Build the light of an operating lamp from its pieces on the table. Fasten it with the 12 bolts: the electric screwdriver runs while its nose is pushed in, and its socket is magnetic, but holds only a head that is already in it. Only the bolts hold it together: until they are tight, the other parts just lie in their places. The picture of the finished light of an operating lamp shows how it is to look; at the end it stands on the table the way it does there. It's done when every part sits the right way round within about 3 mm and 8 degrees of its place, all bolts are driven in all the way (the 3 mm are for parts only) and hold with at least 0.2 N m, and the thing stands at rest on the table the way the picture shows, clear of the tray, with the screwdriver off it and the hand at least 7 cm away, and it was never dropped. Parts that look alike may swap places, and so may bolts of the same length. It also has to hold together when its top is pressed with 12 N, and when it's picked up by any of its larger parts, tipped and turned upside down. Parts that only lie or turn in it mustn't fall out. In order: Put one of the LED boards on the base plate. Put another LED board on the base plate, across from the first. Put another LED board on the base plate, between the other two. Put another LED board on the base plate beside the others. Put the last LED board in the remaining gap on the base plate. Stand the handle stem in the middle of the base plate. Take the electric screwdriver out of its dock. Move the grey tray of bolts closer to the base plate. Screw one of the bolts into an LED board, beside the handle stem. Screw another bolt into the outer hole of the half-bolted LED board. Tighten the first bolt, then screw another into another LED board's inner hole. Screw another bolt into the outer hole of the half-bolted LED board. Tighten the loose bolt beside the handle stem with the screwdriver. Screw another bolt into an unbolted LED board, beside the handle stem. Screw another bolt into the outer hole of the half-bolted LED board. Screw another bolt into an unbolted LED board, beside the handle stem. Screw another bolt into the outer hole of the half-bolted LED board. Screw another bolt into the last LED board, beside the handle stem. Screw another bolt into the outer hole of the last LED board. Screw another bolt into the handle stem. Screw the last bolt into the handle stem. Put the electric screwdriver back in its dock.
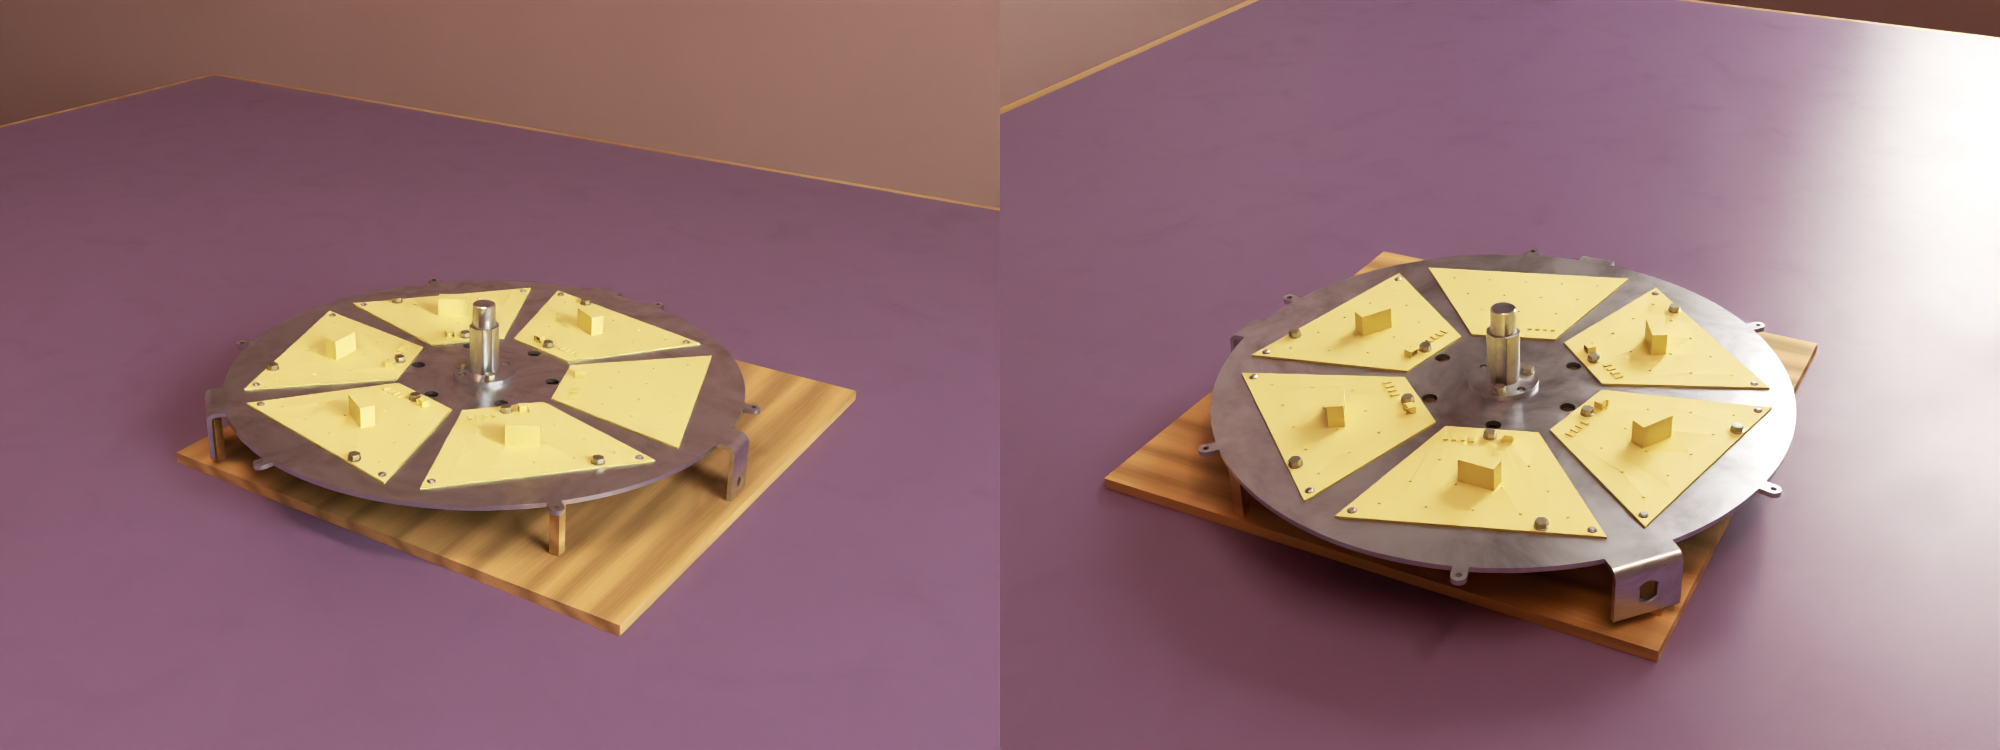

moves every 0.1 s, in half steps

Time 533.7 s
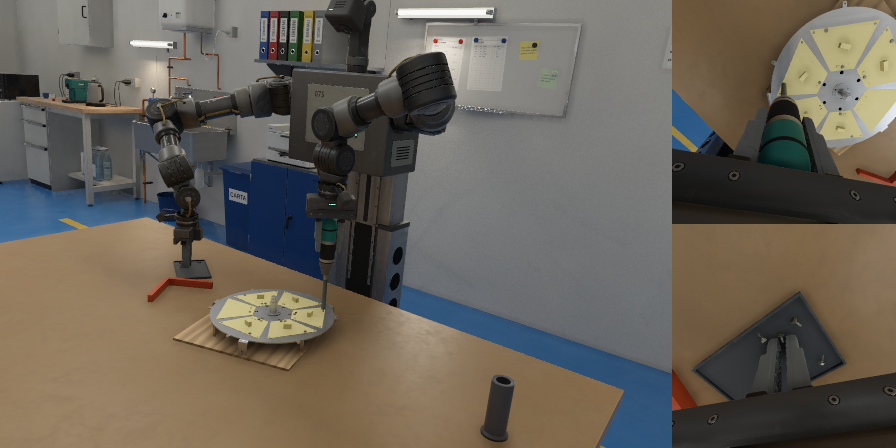C515 R401647641500600501503499600007e373542682 L506599557500600500401500488036e548500524

hold
L501500501
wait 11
R500502500500500500493
L499500501
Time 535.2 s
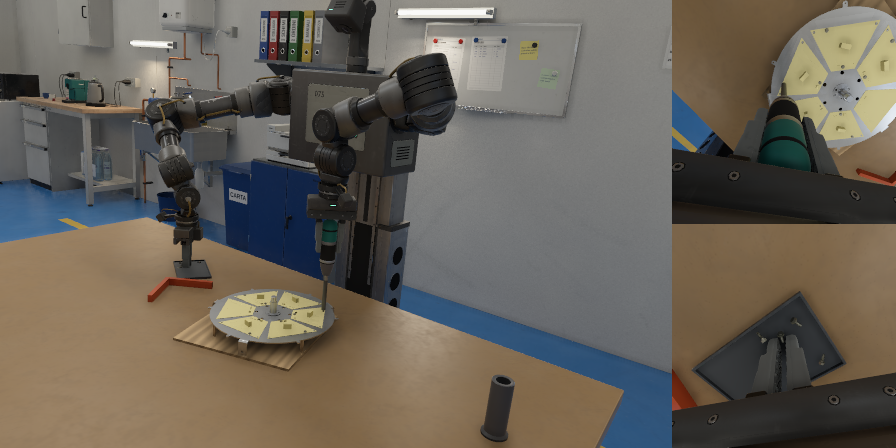C515 R401647641500600501503499600007e373542682 L506599558500600500401500488036e548500524

L499504501
L499506501
L500508500
L500510500
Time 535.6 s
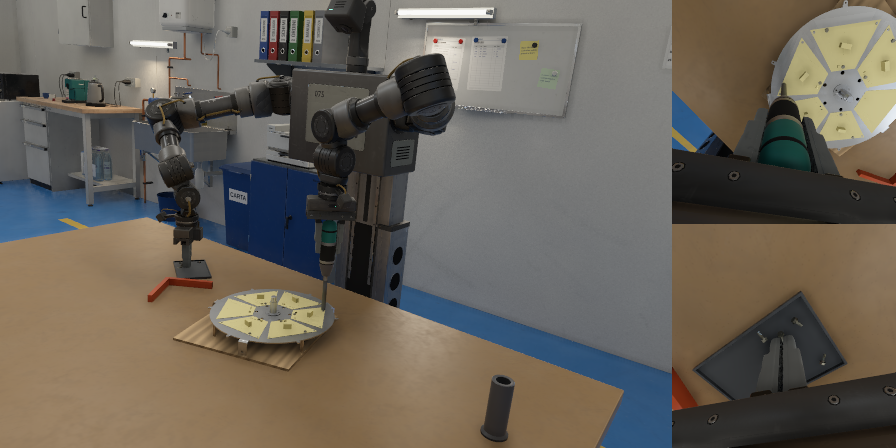C515 R401647641500600500503500600002e373542682 L506600558500600499401500488036e547501524

L500510500
L500510500
hold
L500508500
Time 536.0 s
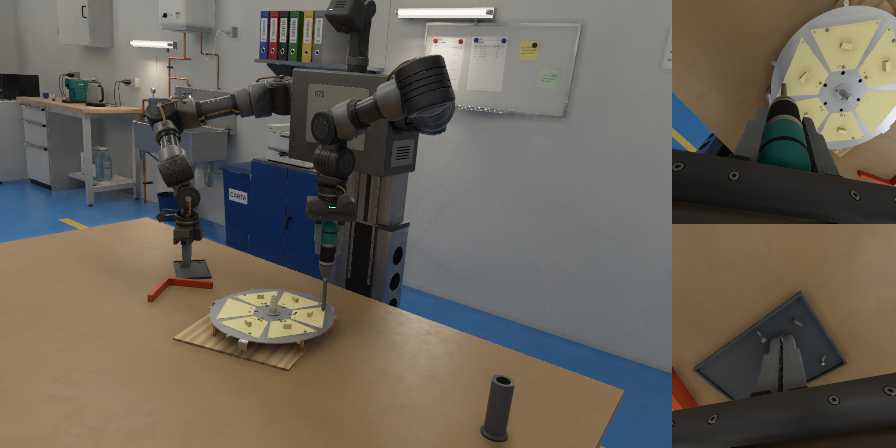C515 R401647641500600500503500600002e373542682 L506601558500600499401500488036e547501524

hold
hold
L500508500
hold
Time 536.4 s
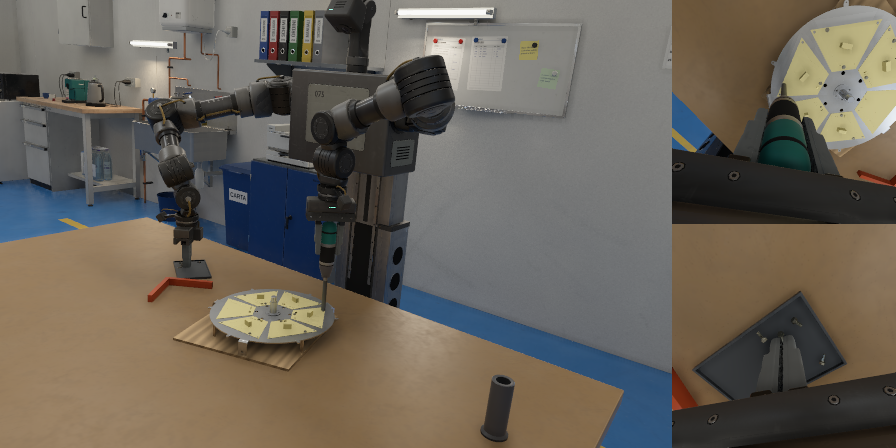C515 R401647641500600500503500600002e373542682 L506601558500600499401500488036e547502524

L500508500
hold
L500508500
hold
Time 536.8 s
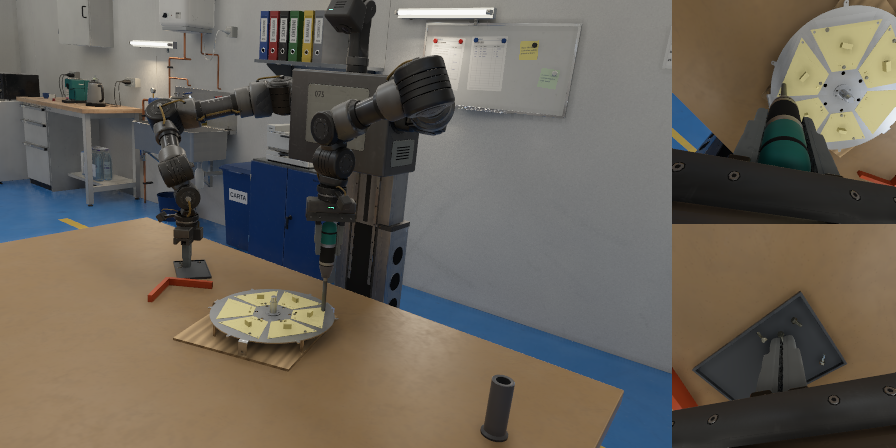C515 R401647641500600500503500600002e373542682 L506601558500600499401500488036e547502524

L500508500
hold
hold
L500508500
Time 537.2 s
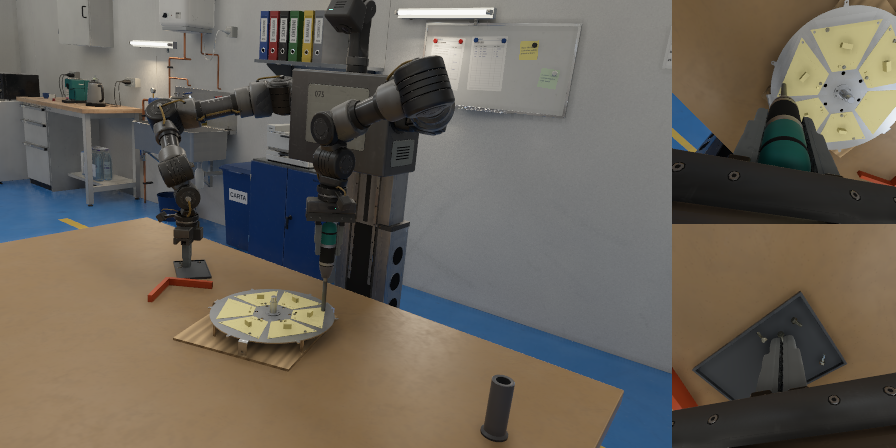C515 R401647641500600500503500600002e373542682 L506601558500600499401500488036e547502524

hold
hold
hold
L500508500
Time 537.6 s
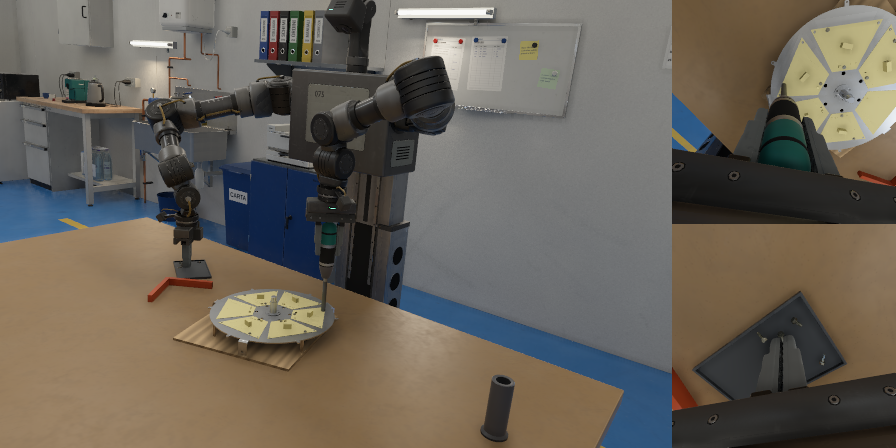C515 R401647641500600500503500600002e373542682 L506601558500600499401500488036e547502524

hold
hold
hold
hold
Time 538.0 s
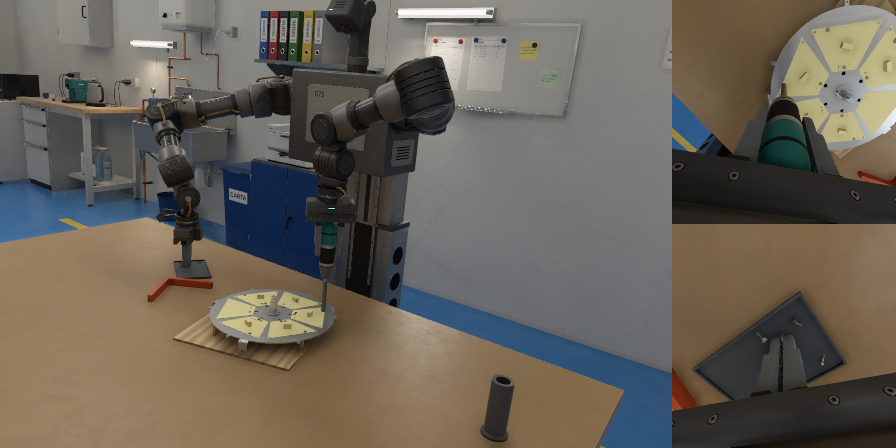C515 R401647641500600500503500600002e373542682 L506601558500600499401500488036e547502524

L500508500
hold
hold
hold
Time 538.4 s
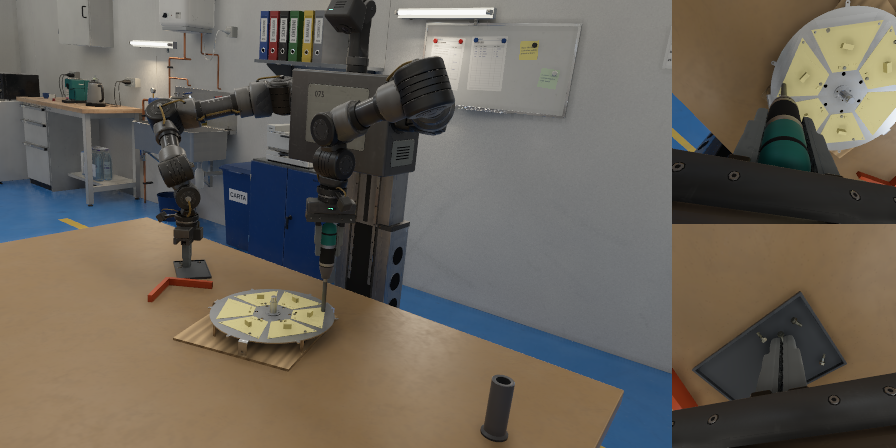C515 R401647641500600500503500600002e373542682 L506602558500600499401500487036e547502524

hold
hold
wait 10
R499490501 L500502500
R499468501 L500492500
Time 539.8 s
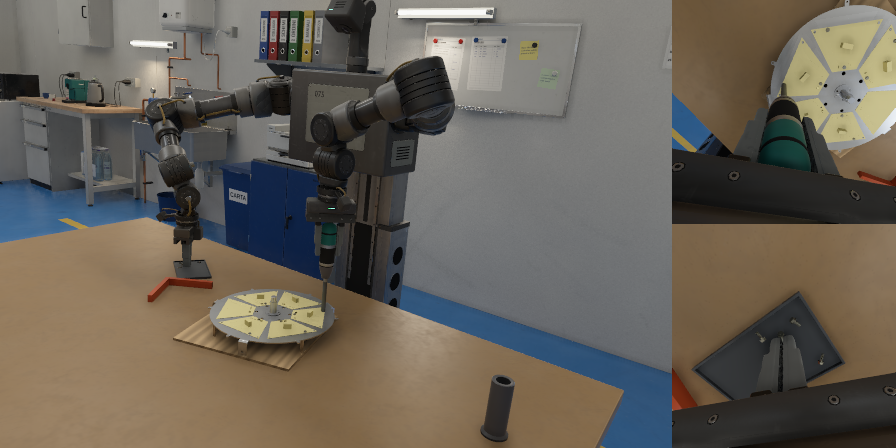C515 R401646641500600501503499600002e373542683 L506601558500600499401500488036e547502524

R499446496499488501500 L500478500
R499438490500464503500 L503464500
R496446484500438506500e494458481 L496446501
R494464476497420508500 L484430507
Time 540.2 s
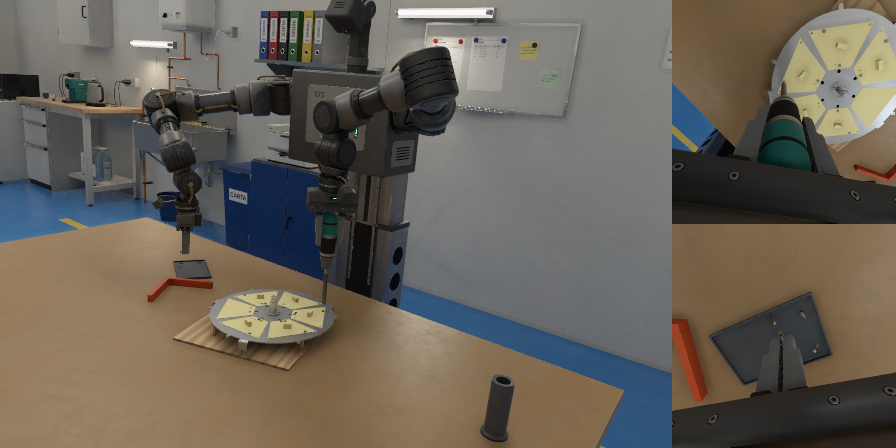C515 R401636639498600500482500598002e371535682 L506595558500600500401500488036e548497525

R488482464494414514500 L460434513500508500500
R485490451488412517500 L433452522500520500500
R484490436481414521500 L413472527500530500500
R487490422472416523500e500498503 L406482528500530500500
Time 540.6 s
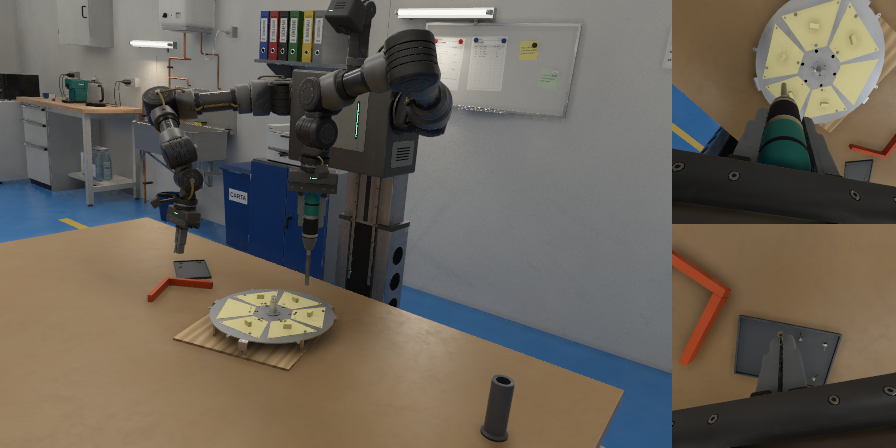C515 R398632628489598486425501567002e371533679 L493585562500600500400500502036e540490529

R500488407464418523500 L407484530500528500500
R515484399457422521500 L408484531499528501500e419486540
R533482392447426517500 L408482531499528501500
R549482391442430511500 L408484531499526501500
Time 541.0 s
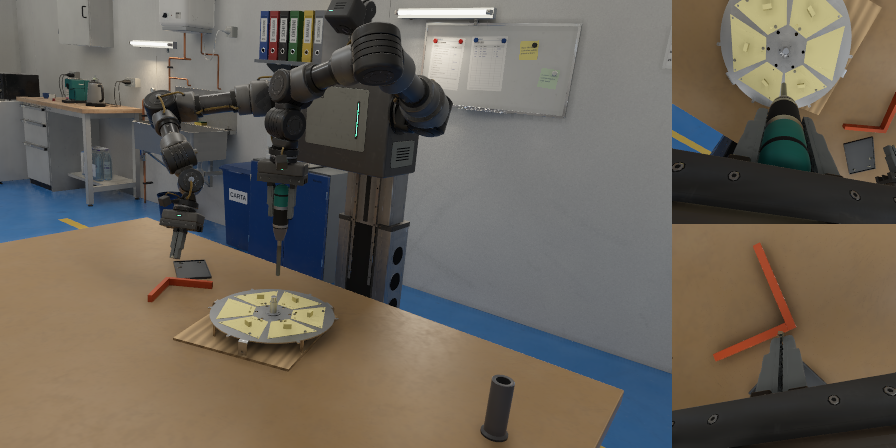C515 R402630608493588454402502519002e371536683 L475582567500600499402500521036e523488537

R564480396436434505500 L408484531500526500500
R577476406432436498500e514566539 L410486530501528501500e432492550
R590476421427440489500 L409484528501528501500
R601472438426442482500 L409484528500526503500
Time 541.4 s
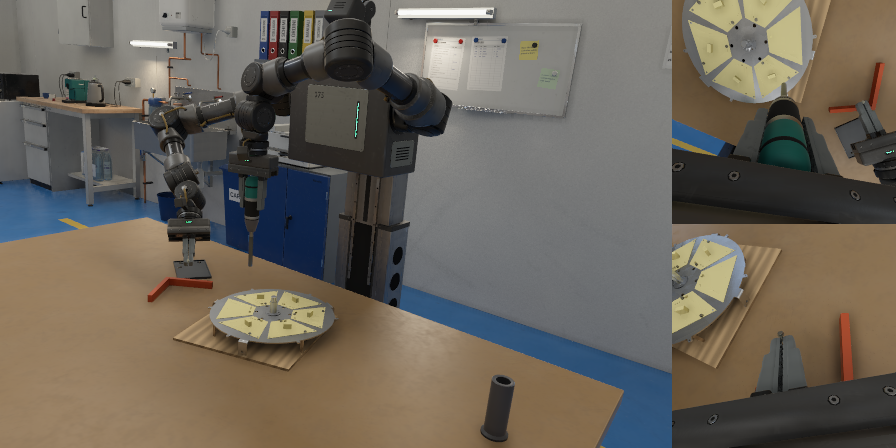C515 R418626590522560423403504476002e374548689 L457580573500600500408500538036e509487547

R604476450429446479500 L413486530499526501500
R602480454437452480500 L417486528499524501500
R584490455454466483500e537564449 L431488523500520500500
R558500457475482491500 L449490515501514501500
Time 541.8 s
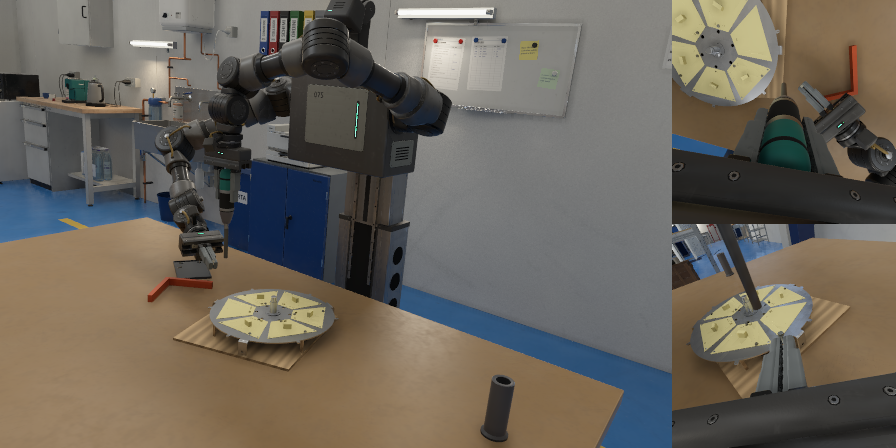C515 R435623581550525417414500448002e380563685 L441578578500600500415500552036e498486558

R535506467 L470494509501510501500
R516502482 L489496502
R504500496 L499496501499502501500
hold
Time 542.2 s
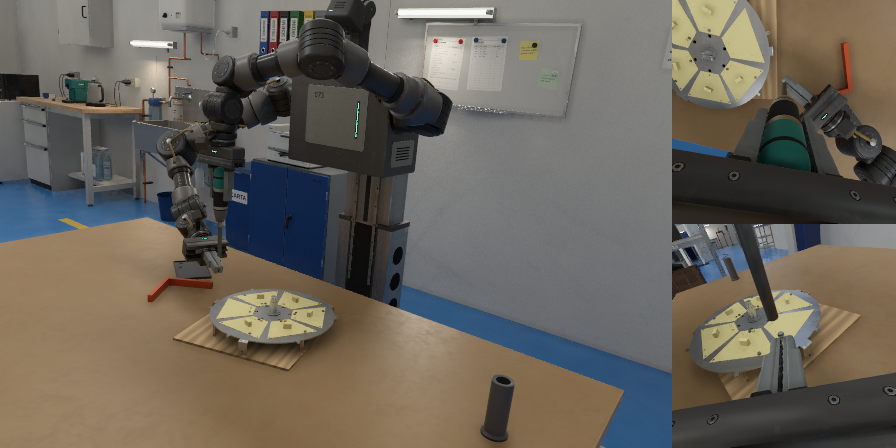C515 R438624578551524417415500447002e383566680 L438577579499600500416500555036e495487562

hold
L500498500
hold
hold
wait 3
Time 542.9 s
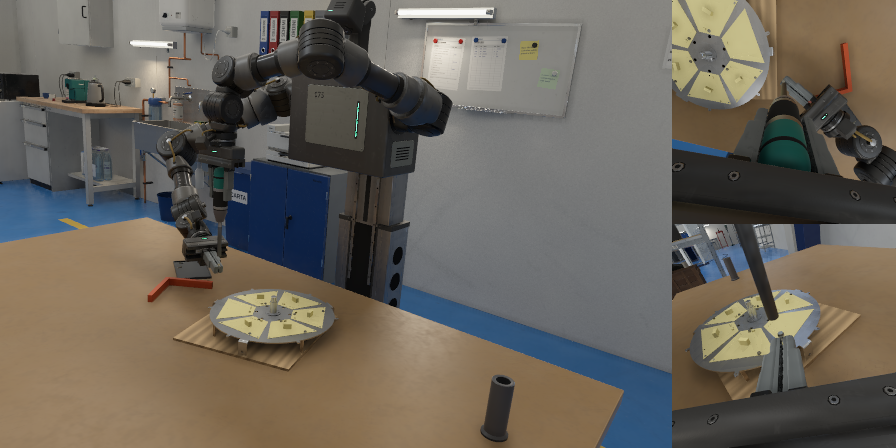C515 R438624578551524417415500447002e383566680 L438577579499600499416500555036e495487562

hold
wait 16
R501496501 L501498501500496500500
R501486504 L501498501500484500500
R503478506 L500496500500472500500
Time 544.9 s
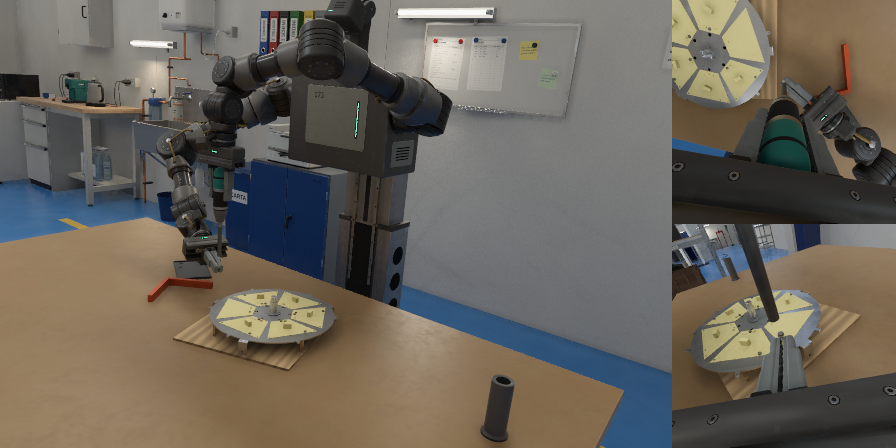C515 R438623578551524417415500447002e383565680 L438578579499600499415500553036e495487562

R501478504 L501496499500460500500
R501482501 L501496499500454500500
R500486500 L501498501500454500500
R500490500 L501498501500470500500e500500500
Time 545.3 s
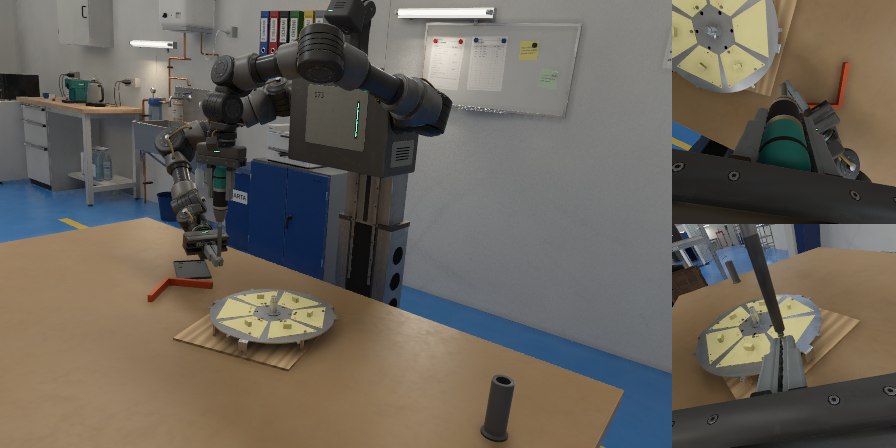C515 R438619579551524417415500447002e381563681 L438577579500600499403500525036e495489560

R501494501 L501498501500504500500
L501496501500536500500
R501496499 L501496501500558500500
L500498500500564500500
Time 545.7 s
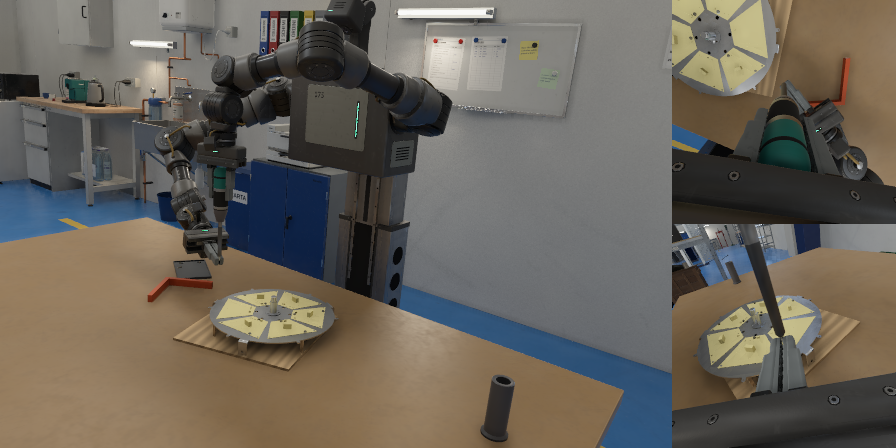C515 R438619579551524417415500447002e381563681 L438577579500600500408500540036e495487561

R501498499 L500498500500566500500
L501498501501566501500
R503498503 L501498501501564501500
L501496501501562501500
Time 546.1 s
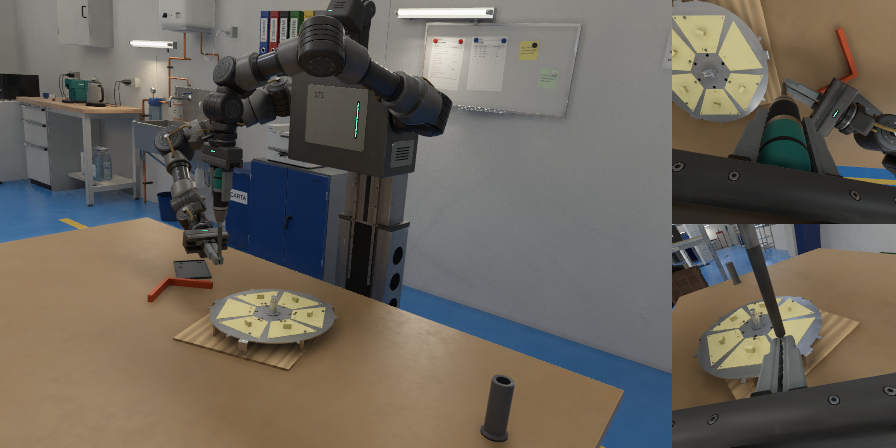C515 R438618579551523417415500447002e381563681 L439577579499600500435500576036e495485563

R500500503 L501496501500560500500
R499498499 L501496501500542500500
L500496500500502500500e501494504
R501498499 L501496499500462500500
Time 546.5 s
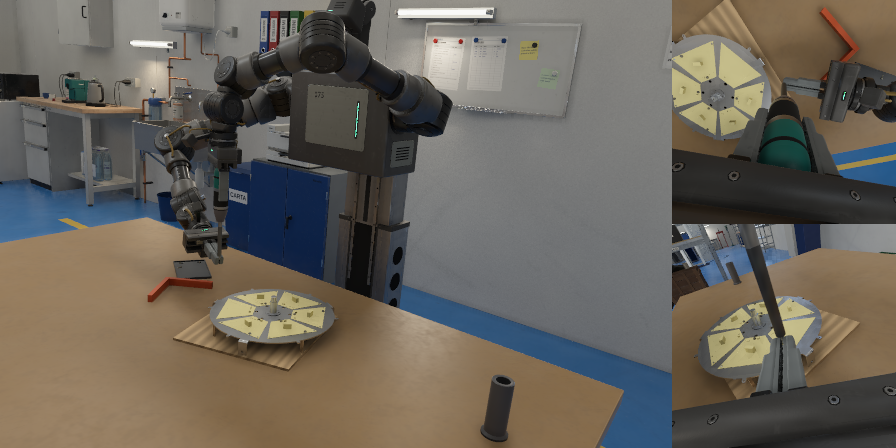C515 R438618579551524417415500447001e381562681 L439577579499600500456500590036e495483564

L503498500500438500500
L501498501500430500500
L500498500501428499500
L500498500501428499500
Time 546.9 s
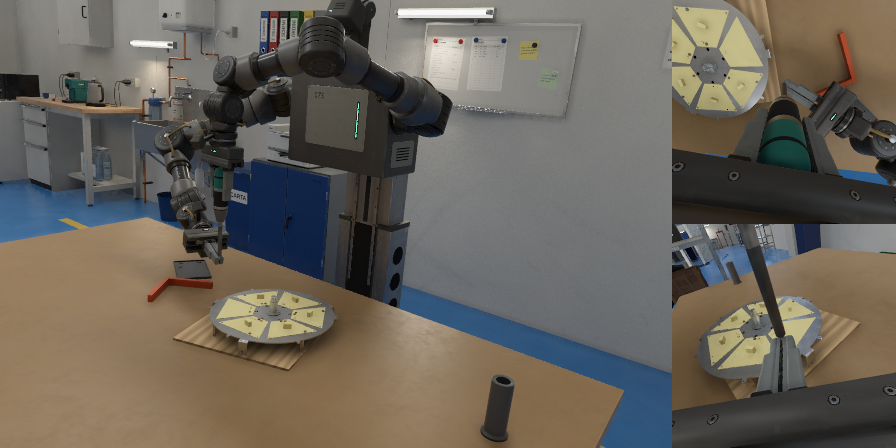C515 R438618579551524417415500447001e381562681 L439577579499600499426500567036e495486562

R500498500 L500498500500428500500
L501498501500428500500e499512493
L503498500500428500500
L503498500500428500500e500506497
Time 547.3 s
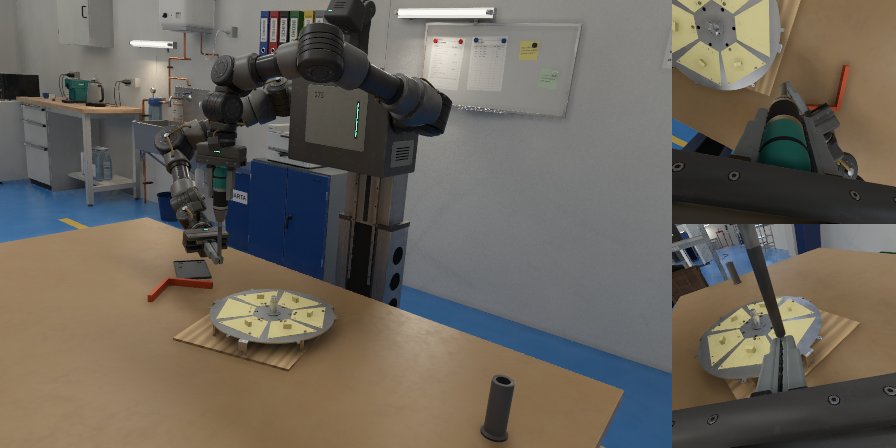C515 R438618579551524418415500447001e381562681 L438577579500600499402500519036e495489561

L500498500500428500500e500500500
L500498500500428500500
L500498500500428500500e499500501
L501500501500438500500e500494506
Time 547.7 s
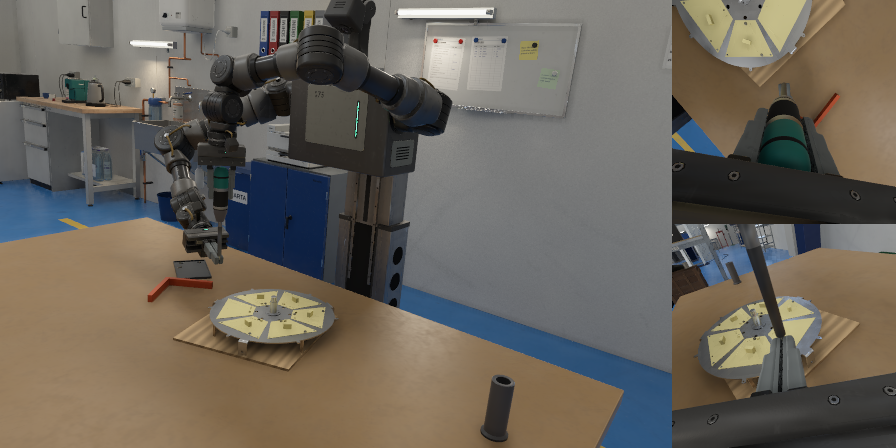C515 R438618579551524418415500447001e381562681 L438577579500600500405500470036e495490560

L500498500500462500500
L501496501
hold
hold
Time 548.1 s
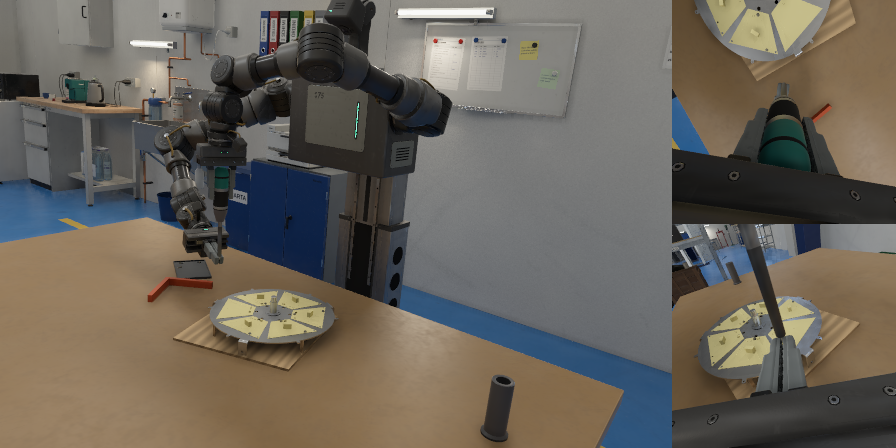C515 R438618579551524417415500447002e381562681 L438577579500600499411500455036e495489561

hold
hold
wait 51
R501500501500500500515
R501500501500500500507
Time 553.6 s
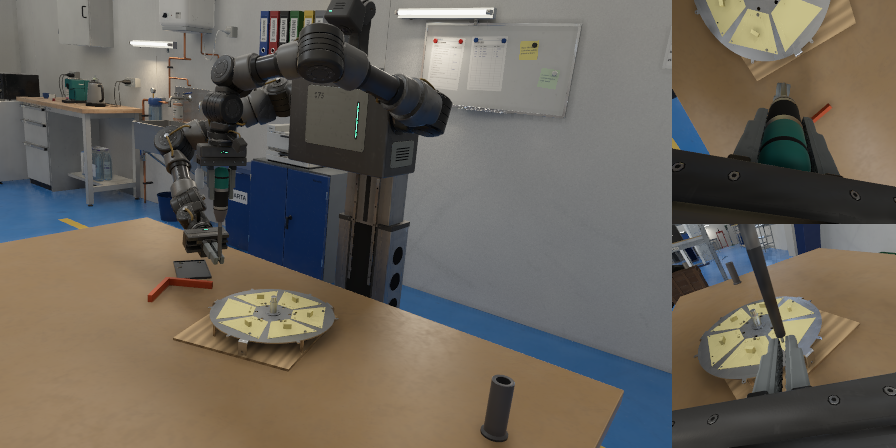C515 R438618579551524417415500447013e381562681 L438577579500600500411500455036e495489561

hold
hold
hold
hold
R498498504
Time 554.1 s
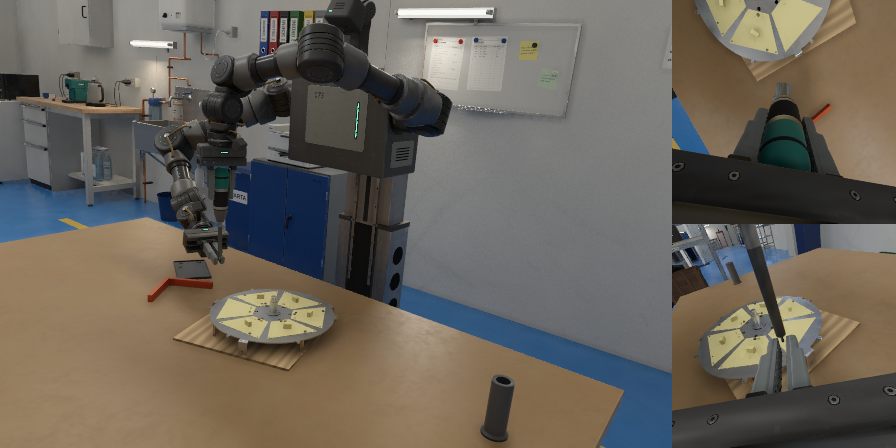C515 R438618579551524417415500447007e381562682 L438577579500600500411500455036e495489561

R489494521 L507492499
R469492537504504502500 L517490495500502500500
R436496543520522506505 L537494487500508500500
R408504537539540513503 L553502481500512500500
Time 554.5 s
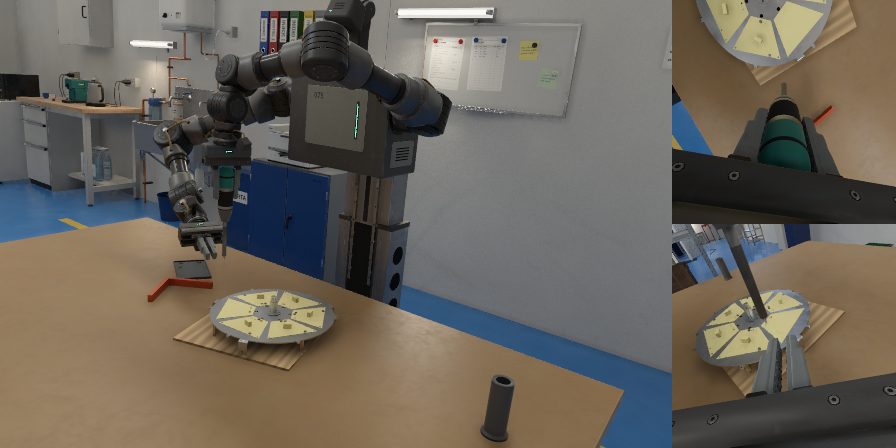C515 R430617585543532415411502455007e378559688 L443577577500600499409500458036e497488558

R390512529553554516500e471432533 L569510474500516500500e548492449
R384516529559564516500 L577512471500518500500
R387518543560568512500 L580514469500518500500
R396518559559570505500e481432480 L579514470500516500500
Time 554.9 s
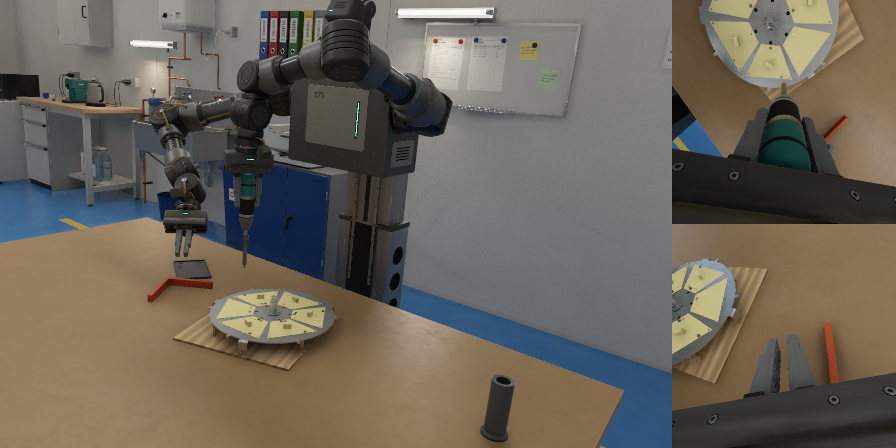C515 R408620593505566425400503497010e373546693 L457580572499600499405499468036e508487548

R404514576558574498500 L580514471501516499500
R419512587553576492500 L579512473501518499500
R439510593547578486500 L579512473500518500500e562496461
R456512596543582482500 L577514471500518500500
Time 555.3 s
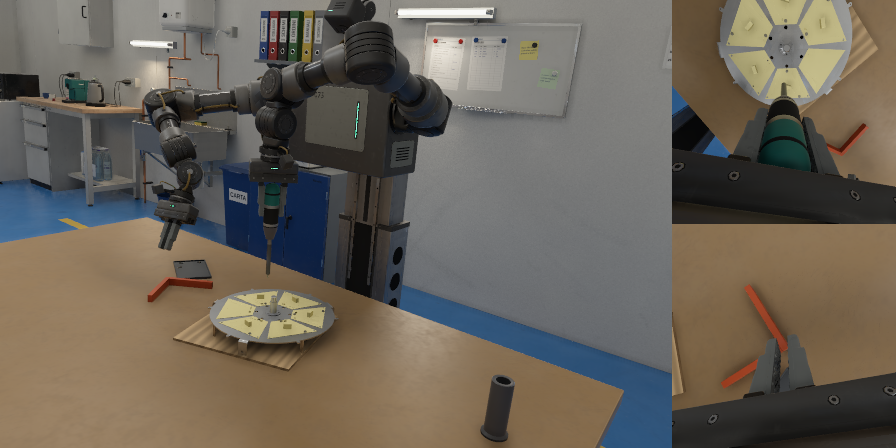C515 R395623607481585451409503541010e371534686 L471582567499600500402499479036e520488539

R474510593537584479500 L573522473500516500500
R487512589533588477500e506472439 L564534475499514499500
R502512581526588475500 L543550484
R513510570521590475500 L520556495
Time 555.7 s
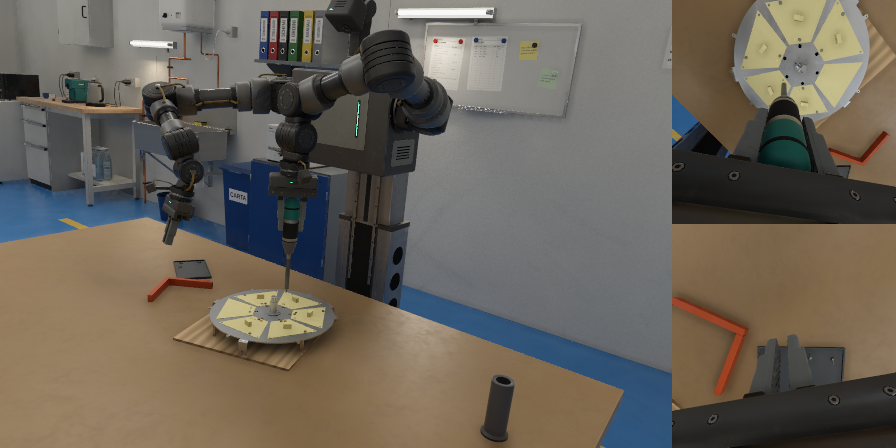C515 R392624626477596485452502588010e371529677 L484591562499600499401499488036e529491533

R521512557515590475500 L506548500501500499500
R525510545508590476500e500502492 L500530503
R529510536505592479500
R529506528501592483500 L501502501
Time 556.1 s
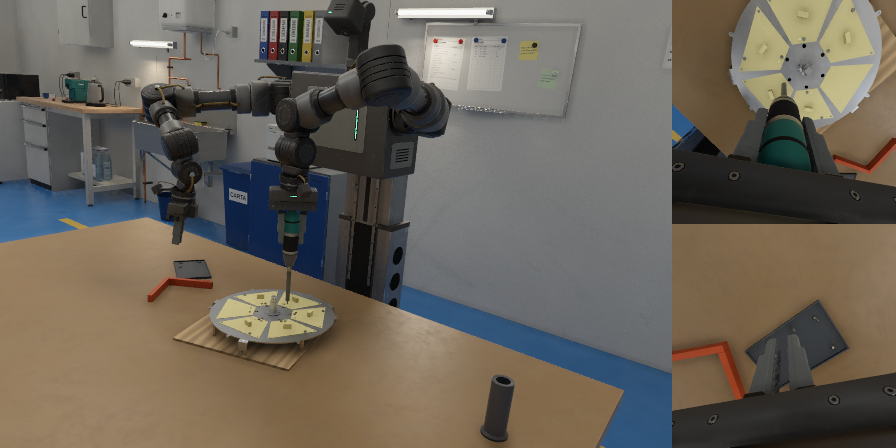C515 R396626634488599501512501599010e371530676 L484597562500600500401500488036e528498532

R526504516498592486500
R522508512498592489500
R515508505496592490500
R511508503496590493500e501508513
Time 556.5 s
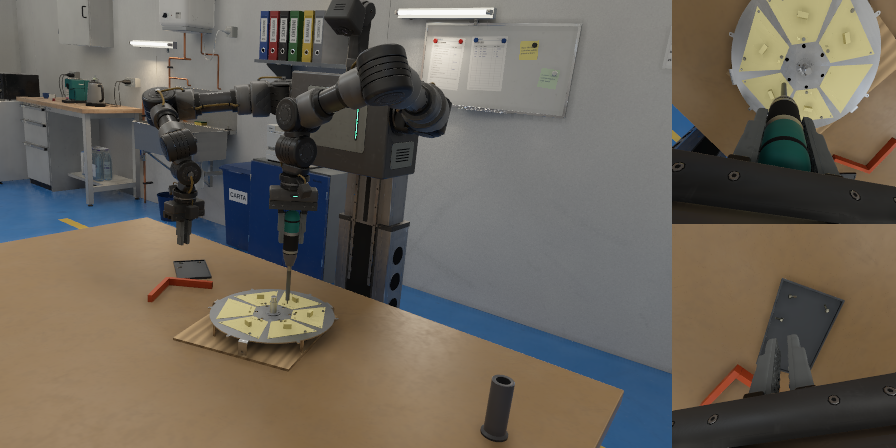C515 R400628636497600503567500574010e371533678 L484597562500600500401500487036e528498532

R508506500496592496500
R506506500496592498500
R503508500496592498500
R499506501496592498500
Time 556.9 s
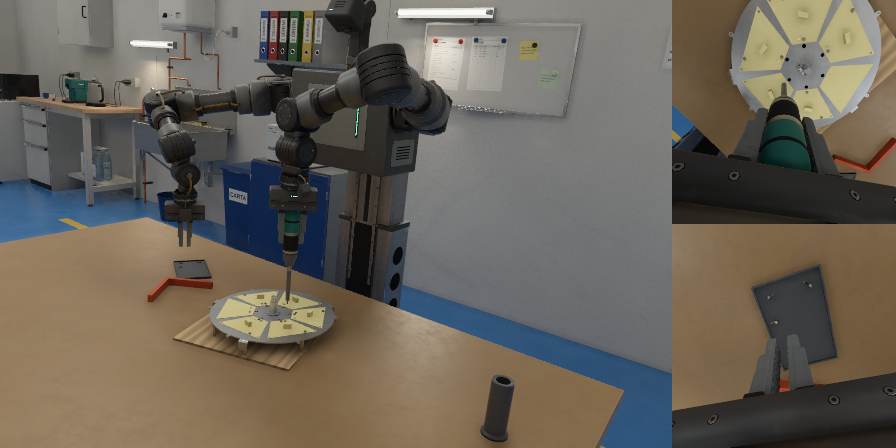C515 R401629636499600502596501528010e371535681 L484597562500600500401500487036e527497532

R499506501499592499500e500506508
R497506503500590500500
R497506503500592500500
R497506503499592501500
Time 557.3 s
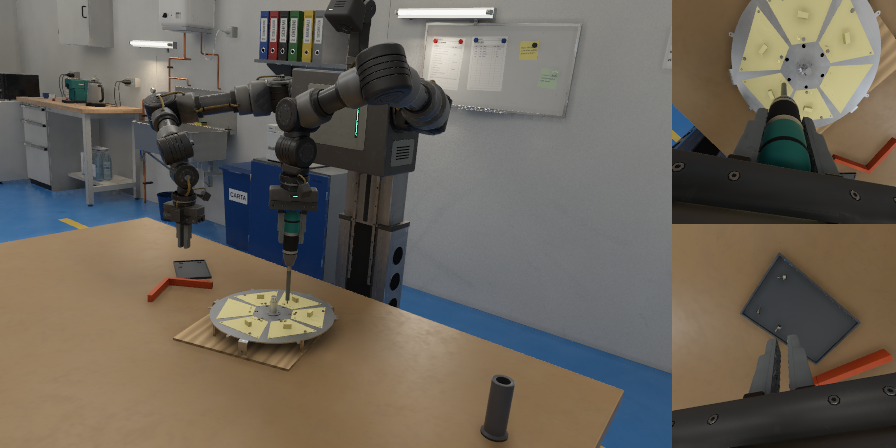C515 R400630636500600501592501460010e372536683 L484597562500600500401500487036e527497532

R497506503499594501500
R496508504500586500500e500506506
R497512503500564500500
R499516501500538500500
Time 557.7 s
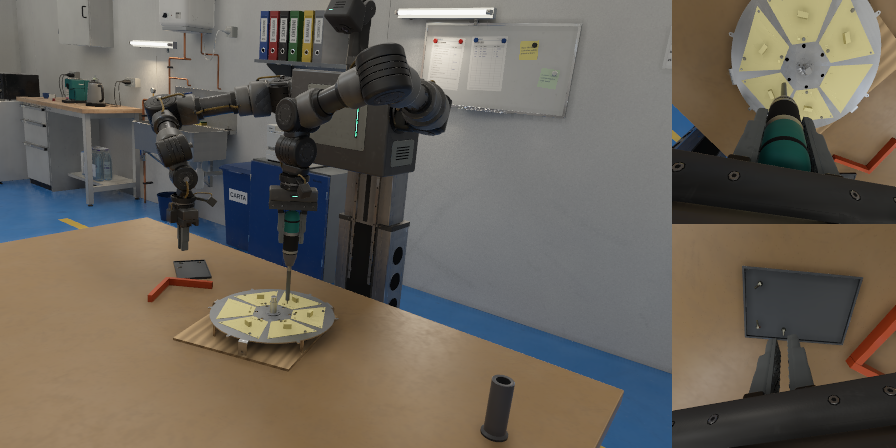C515 R400632637500600501563501422010e372538684 L484597562500600500401500487036e528497532

R501518501500522500500
R500518500500518500500e505532511
R503520497497518500500e518572525
R500522500499518499500e528602539
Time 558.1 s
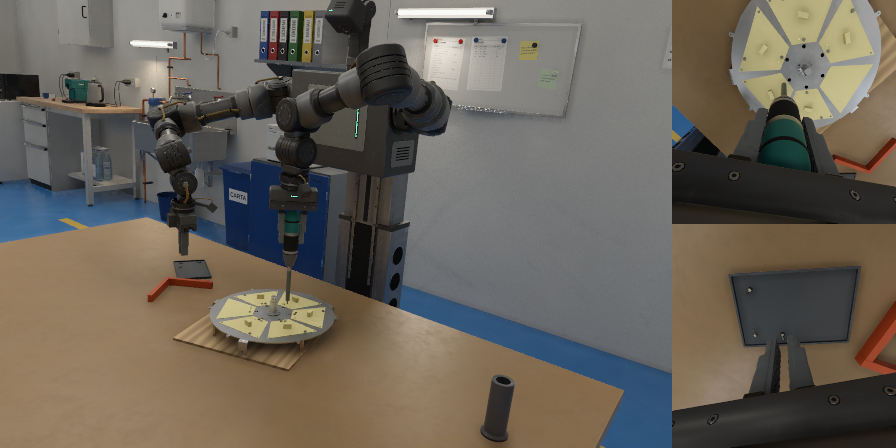C515 R400636636500600500549500413010e373545686 L484597562500600500401500487036e528497532

R497530506500514500500
R497536506
R500528503e504508499
hold
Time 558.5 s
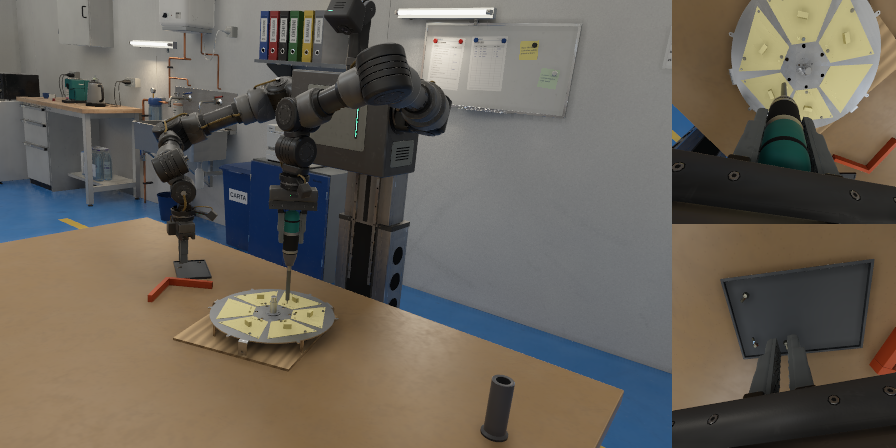C515 R400642637500600501545501411010e377556689 L484597562500600500401500487036e528497532

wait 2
R500500500
hold
R500500500
hold
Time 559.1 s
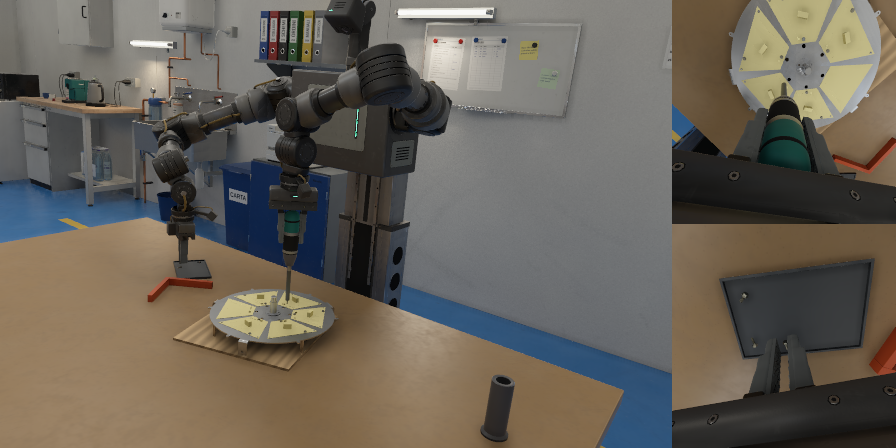C515 R399642637500600501545501411010e377555689 L484597562500600500401500487036e528497532

hold
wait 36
R500506500 L500500500
R500518500e499496493 L497504500
R500526500 L497506500
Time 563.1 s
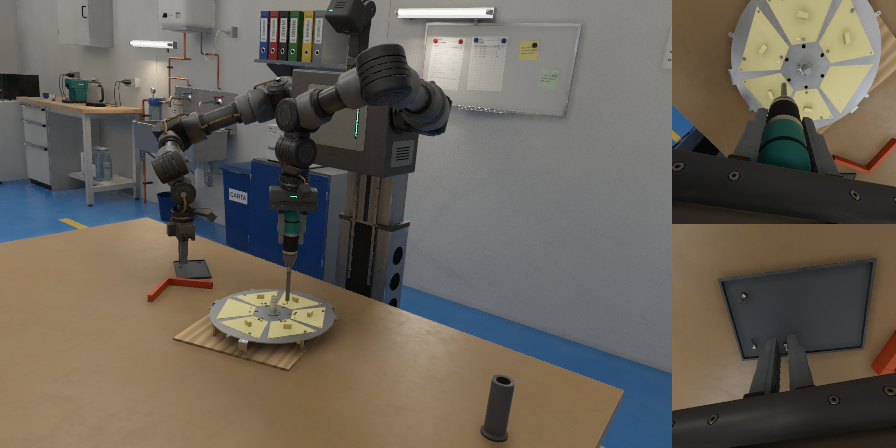C515 R400643637500600501545501411010e377555689 L484597562500600500401500487036e527498532

R501524499 L497504500
R501518501 L500502500
R501508501 L501500501
hold
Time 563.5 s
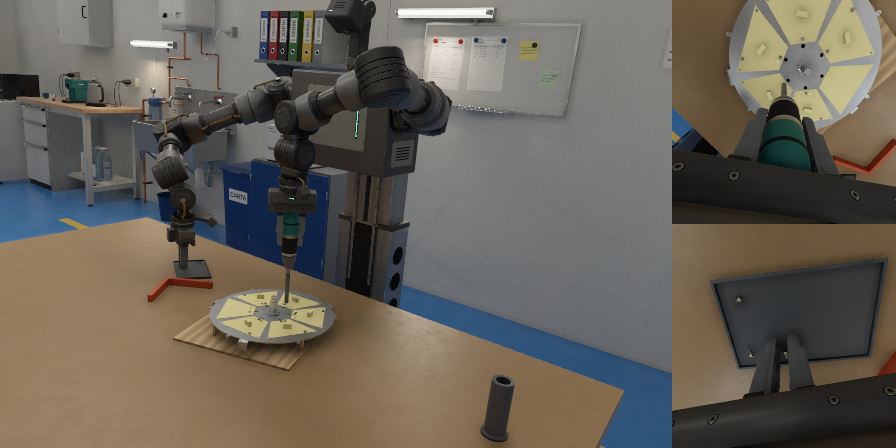C515 R400647637500600501545500411010e377556688 L483598562500600500401500487036e527499532

L499498501
hold
L499498499
hold
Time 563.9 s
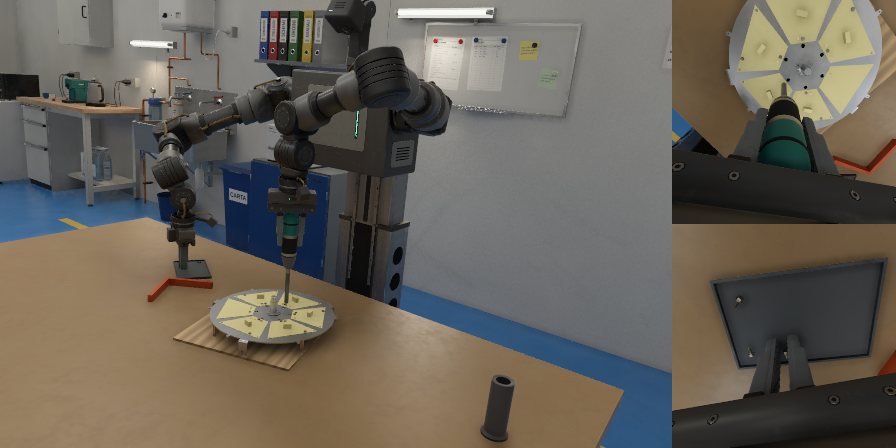C515 R400647637500600500545500411010e377556689 L483598562500600500401500487036e527499532

L501500499
L501500501
L501498504
L498498504
